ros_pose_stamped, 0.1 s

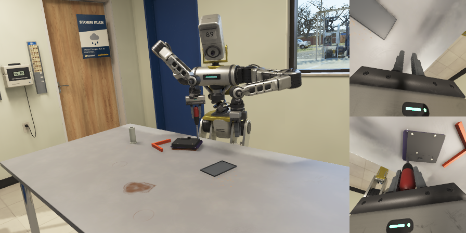R 283 -30 180, 0 0 -100, 50 -87 0, 30. L 399 262 133, 0 0 -100, -100 -9 0, 20. Base. Camera 1635 713 549, -81 -54 -23, -53 84 -9
right_pose: {position: {x: 0.2830, y: -0.0299, z: 0.1798}, orientation: {x: 0.966, y: 0.259, z: 0.001, w: 0.001}}
right_gripper: {position: 0.0303}
left_pose: {position: {x: 0.3992, y: 0.2617, z: 0.1328}, orientation: {x: -0.738, y: 0.675, z: -0.002, w: 0.000}}
left_gripper: {position: 0.0196}
base: {forward: 0.0000, left: 0.0000, turn_left: 0.000}

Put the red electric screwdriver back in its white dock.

right_pose: {position: {x: 0.2821, y: -0.0304, z: 0.1838}, orientation: {x: 0.965, y: 0.263, z: 0.001, w: 0.001}}
right_gripper: {position: 0.0000}
left_pose: {position: {x: 0.3991, y: 0.2617, z: 0.1330}, orientation: {x: -0.738, y: 0.675, z: -0.002, w: 0.001}}
base: {forward: -0.0002, left: 0.0000, turn_left: 0.000}
